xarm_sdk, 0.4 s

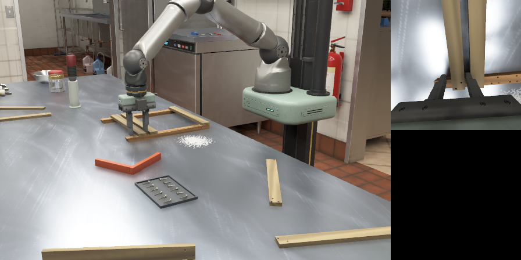R 663 80 27, 0 0 -100, -100 0 0, 41. Base. Camera 1177 1358 455, -47 -83 -30, -87 50 0
arm.set_servo_cartesian([663.0, 80.4, 27.2, -179.8, 0.2, -90.1])
arm.set_gripper_position(315)
base.move(0.0, 0.0, 0.0)

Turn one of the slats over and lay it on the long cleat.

arm.set_servo_cartesian([661.7, 80.5, 28.0, -180.2, 0.5, -90.1])
arm.set_gripper_position(205)
